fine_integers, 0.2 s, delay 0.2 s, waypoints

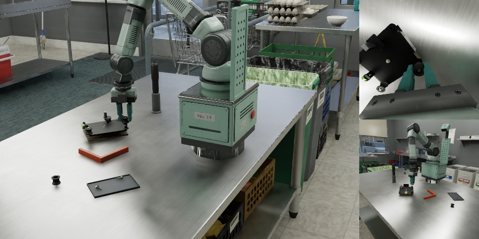R 388 38 76, -1 0 -100, -91 -42 1, 27. Camera -629 1469 713, 44 -83 -35, -88 -47 -2
38848,3770,7607,26383,-16958,-59,2702

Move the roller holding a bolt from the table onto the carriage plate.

39034,3418,6007,26349,-17019,-51,2241
